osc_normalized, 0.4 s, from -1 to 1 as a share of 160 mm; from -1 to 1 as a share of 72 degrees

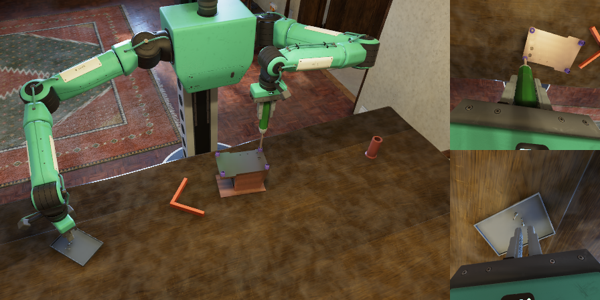R 527 -653 43, 0 0 -100, -91 -42 0, 11. L 455 65 303, -1 0 -100, -9 -100 0, 29. Camera 1303 -425 1096, -65 27 -71, 36 93 2

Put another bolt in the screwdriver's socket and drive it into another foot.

[0.000, 0.000, 0.000, 0.000, 0.000, 0.000, 0.81, -0.001, 0.009, -0.018, 0.000, 0.000, 0.000, 0.98]
